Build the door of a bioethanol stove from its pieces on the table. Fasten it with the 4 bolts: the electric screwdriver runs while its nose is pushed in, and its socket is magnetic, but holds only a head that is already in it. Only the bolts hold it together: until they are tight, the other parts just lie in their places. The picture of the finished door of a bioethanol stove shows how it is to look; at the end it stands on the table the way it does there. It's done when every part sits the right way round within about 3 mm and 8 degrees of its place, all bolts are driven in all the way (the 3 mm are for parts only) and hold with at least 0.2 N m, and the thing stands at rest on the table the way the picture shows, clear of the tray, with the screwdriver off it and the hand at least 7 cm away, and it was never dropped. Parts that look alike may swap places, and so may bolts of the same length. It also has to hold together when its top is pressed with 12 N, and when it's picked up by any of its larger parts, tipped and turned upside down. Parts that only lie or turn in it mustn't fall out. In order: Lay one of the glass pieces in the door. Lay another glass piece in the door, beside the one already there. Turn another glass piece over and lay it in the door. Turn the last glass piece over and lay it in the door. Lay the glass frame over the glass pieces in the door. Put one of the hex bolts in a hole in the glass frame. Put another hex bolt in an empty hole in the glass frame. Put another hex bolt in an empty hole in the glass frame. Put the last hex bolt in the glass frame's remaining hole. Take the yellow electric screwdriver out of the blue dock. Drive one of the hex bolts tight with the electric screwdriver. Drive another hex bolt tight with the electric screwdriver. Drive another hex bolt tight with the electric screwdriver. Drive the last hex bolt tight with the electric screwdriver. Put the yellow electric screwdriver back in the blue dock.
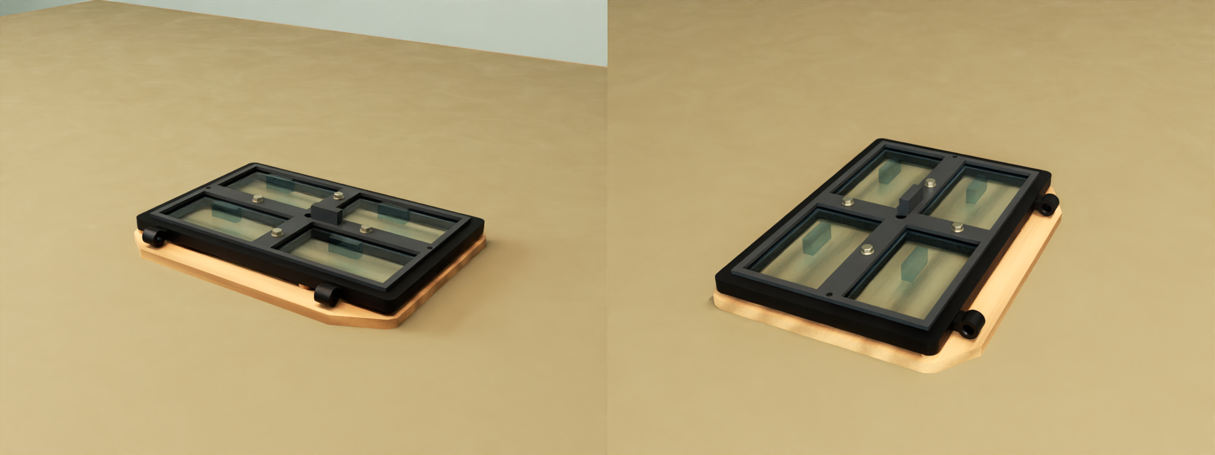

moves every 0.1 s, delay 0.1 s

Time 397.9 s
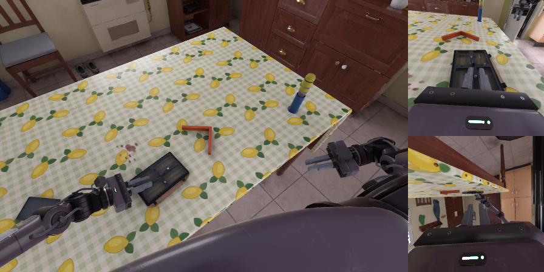C555 R592652321406534492509500400013e625561278 L456664313579535550554500416013e385586221 E480555

L491487497486494495500
L486490494479491493500
L483494493473488491500
L481496493468484489500
L480497493466482489513
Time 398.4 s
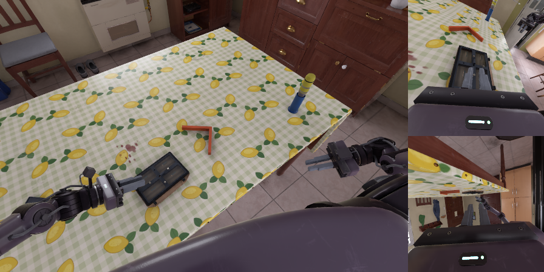C555 R592652321406534492509500400013e625561278 L450659311576543549565463433013e382580216 E480555

L480497493467481489500
L479497493467479489500
L479498492467478490500
L480498493468477490500
L480498493469476490500
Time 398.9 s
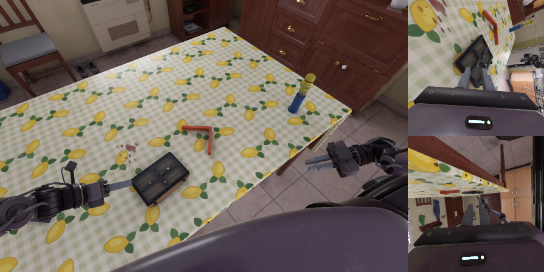C555 R592652321406534492509500400013e625561278 L439657307568559545566425498026e380576211 E480555

L480498492470475491500
L479498492471474491500
L479499492471473491500
L479500491472472492500
L478499492473471493500e497493499
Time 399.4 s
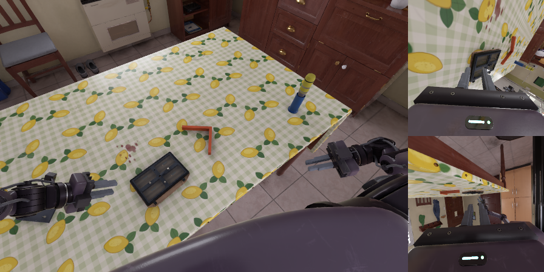C555 R592652321406534492509500400013e625561278 L427657304558571539536434567026e379572209 E480555

L479499492474470493500
L478499493475469494500
L479500492476468494500
L478501493476467495500
L479501492477466495500
